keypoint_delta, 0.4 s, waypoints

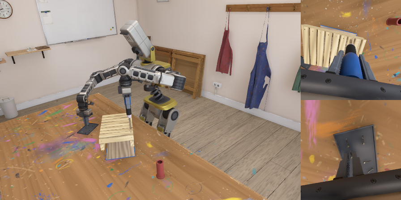R -537 831 1432, 0 100 0, 94 0 -34, 8. L -158 534 1103, 0 100 0, 13 0 -99, 36. Base. Camera 868, -3 42 91, 100 6 0

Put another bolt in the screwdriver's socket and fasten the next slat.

R500522500495500501504500498 L499504499501500510503500491 B500500500
